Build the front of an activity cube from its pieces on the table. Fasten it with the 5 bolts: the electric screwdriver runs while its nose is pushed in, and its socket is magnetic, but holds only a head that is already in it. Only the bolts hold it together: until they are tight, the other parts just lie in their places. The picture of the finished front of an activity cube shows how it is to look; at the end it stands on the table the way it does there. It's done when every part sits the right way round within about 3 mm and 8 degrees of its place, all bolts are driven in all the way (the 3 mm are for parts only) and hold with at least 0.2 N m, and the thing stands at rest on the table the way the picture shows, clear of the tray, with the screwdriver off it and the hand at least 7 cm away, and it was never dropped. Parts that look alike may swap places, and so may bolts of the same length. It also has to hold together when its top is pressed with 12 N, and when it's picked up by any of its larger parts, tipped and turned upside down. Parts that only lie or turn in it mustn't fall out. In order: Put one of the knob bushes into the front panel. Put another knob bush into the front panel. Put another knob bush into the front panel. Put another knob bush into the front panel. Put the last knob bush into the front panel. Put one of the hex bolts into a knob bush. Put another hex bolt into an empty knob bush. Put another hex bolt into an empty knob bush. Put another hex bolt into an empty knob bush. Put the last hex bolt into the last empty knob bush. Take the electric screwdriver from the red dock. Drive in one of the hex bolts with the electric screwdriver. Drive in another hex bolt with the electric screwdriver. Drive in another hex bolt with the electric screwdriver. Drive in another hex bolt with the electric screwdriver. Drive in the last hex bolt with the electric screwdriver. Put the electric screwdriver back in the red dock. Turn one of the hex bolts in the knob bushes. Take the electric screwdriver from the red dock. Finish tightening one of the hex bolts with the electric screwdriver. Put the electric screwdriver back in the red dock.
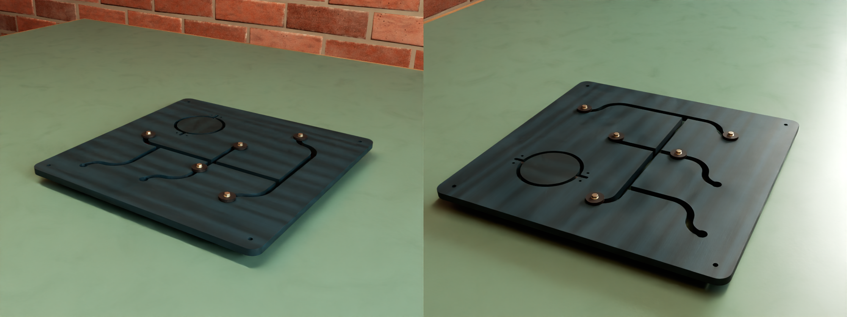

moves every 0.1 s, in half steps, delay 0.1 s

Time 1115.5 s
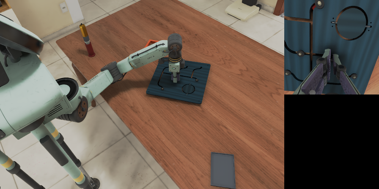C549 R517742479501600501477501403004e434718477

hold
hold
hold
hold
hold
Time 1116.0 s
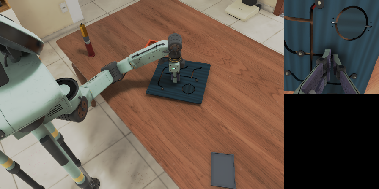C549 R517742479501600501477501403004e434718477

hold
hold
hold
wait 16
R500530500498496502500
R500534500498484502500
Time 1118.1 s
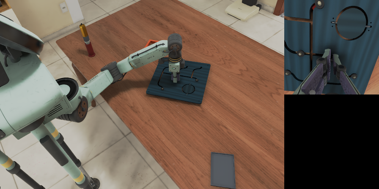C549 R517742479500600501477501403004e435718477

R500536502498470500500
R500538502498462500500
R500540502498460502500
R500540502498460502500
R500540502498460500500
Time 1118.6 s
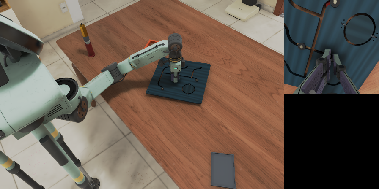C549 R517742480500600501504501400005e435719477

R500540502498460500500
R500542502498462500500
R500540502498460502500
R500540502498460502500
R500540502498468500500
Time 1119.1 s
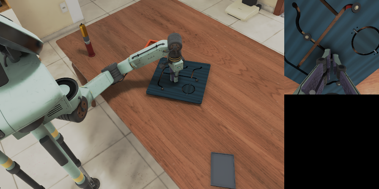C549 R517742480500600500542500409004e435719477

R500542502498472500500
R500542502500478502500
R502540500500482502500
R502540500498486502500
R502542500498488502500
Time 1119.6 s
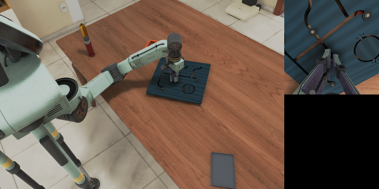C549 R517742481501600501557500418004e435719477

R502542502498490500500
R502540502498490500500
R502540502498488502500
R502542500498488502500
R502542500500488502500
